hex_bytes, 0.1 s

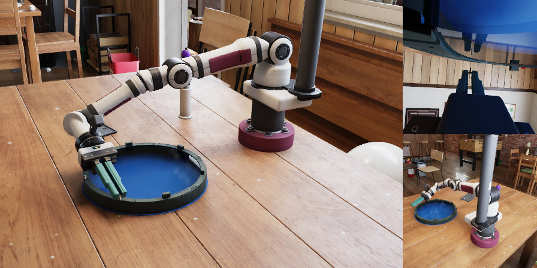R -166 523 846, 53 33 -78, 83 0 56, 6. Camera 585, 1 41 91, 100 -3 0

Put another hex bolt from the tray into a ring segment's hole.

80080D801800800800FFC
